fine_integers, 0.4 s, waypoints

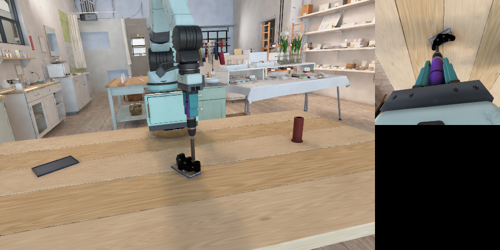R 451 14 218, 0 0 -100, -99 -16 0, 30. Camera 1149 -133 392, -94 18 -29, 20 98 -6
45104,1395,21763,23927,-20350,-70,3022

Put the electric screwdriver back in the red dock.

45102,1395,22574,23926,-20353,-63,13
